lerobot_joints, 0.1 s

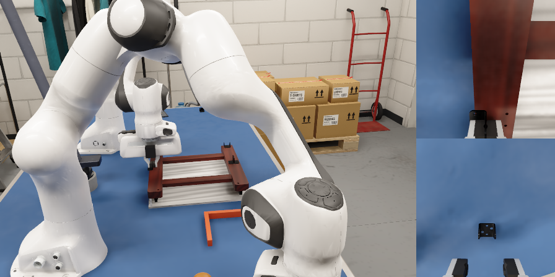R joints 1 37 -36 119 38 35 -123, 521 -700 61, 0 0 -100, 88 -48 0, 36. L joints -6 27 60 149 -54 28 12, 243 -10 75, -1 0 -100, 100 0 -1, 1. Camera 319 -1138 618, 9 92 -38, 99 -11 -3
{"right_j1.pos": 0.6, "right_j2.pos": 37.2, "right_j3.pos": -35.6, "right_j4.pos": 119.4, "right_j5.pos": 37.7, "right_j6.pos": 35.1, "right_j7.pos": -122.7, "right_grip.pos": 45, "left_j1.pos": -6.4, "left_j2.pos": 26.5, "left_j3.pos": 60.0, "left_j4.pos": 149.0, "left_j5.pos": -53.9, "left_j6.pos": 27.9, "left_j7.pos": 11.5, "left_grip.pos": 1}

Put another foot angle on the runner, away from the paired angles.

{"right_j1.pos": 0.6, "right_j2.pos": 37.1, "right_j3.pos": -35.6, "right_j4.pos": 119.4, "right_j5.pos": 37.7, "right_j6.pos": 35.1, "right_j7.pos": -122.8, "right_grip.pos": 45, "left_j1.pos": -6.2, "left_j2.pos": 26.6, "left_j3.pos": 59.7, "left_j4.pos": 149.0, "left_j5.pos": -54.1, "left_j6.pos": 27.9, "left_j7.pos": 11.7, "left_grip.pos": 19}
